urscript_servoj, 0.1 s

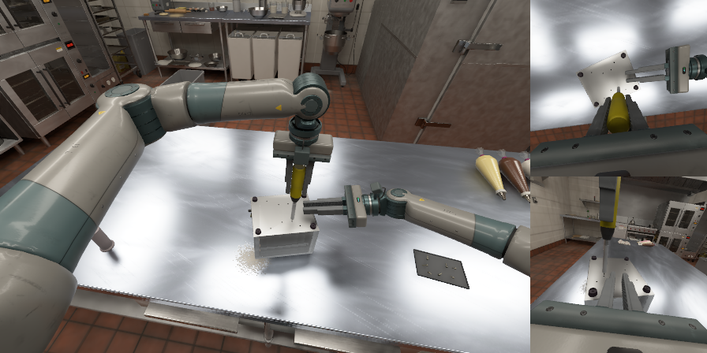R joints 61 42 -88 85 -21 42 -103, 608 -50 181, -1 97 -25, 100 0 -1, 15. L joints 89 16 -85 99 -90 95 83, 569 -7 302, 0 0 -100, 0 -100 0, 33. Torso joints 783. Camera 139 11 752, 71 11 -69, 15 -99 0
servoj([1.0561, 0.7365, -1.5388, 1.4824, -0.3671, 0.7411, -1.8026]) # right
rq_move(224) # right
servoj([1.5575, 0.2731, -1.4851, 1.7259, -1.5739, 1.6534, 1.4508]) # left
rq_move(190) # left
set_torso([0.783])

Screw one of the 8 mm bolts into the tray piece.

servoj([1.0560, 0.7371, -1.5388, 1.4836, -0.3673, 0.7401, -1.8027]) # right
servoj([1.5572, 0.2728, -1.4850, 1.7266, -1.5745, 1.6529, 1.4519]) # left
rq_move(210) # left
